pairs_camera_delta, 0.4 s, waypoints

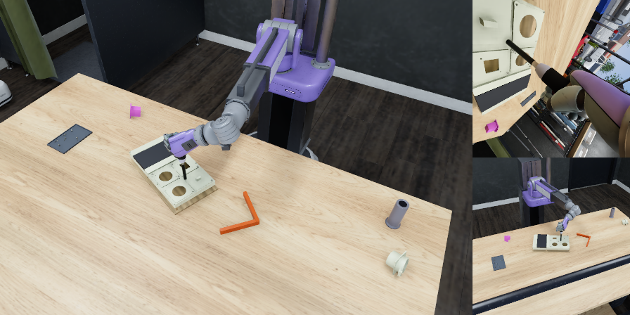R -216 -57 1228, -60 -33 73, -66 71 -23, 0, tips 36 65 102, 19 31 74, 5 29 74, -8 26 70, -18 29 64. Base. Camera 1021, 1 -71 -71

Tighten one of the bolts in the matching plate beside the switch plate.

position x=-29 y=+3 z=+18 rotation rx=-4.1 ry=+8.3 rz=-8.0 thumb thumb_x=-2 thumb_y=+4 thumb_z=-2 index index_x=+1 index_y=+0 index_z=-17 middle middle_x=+0 middle_y=+0 middle_z=+0 ring ring_x=+0 ring_y=+0 ring_z=-1 little little_x=+3 little_y=+1 little_z=-3 | base forward=+0 left=+0 turn_left=+0.0
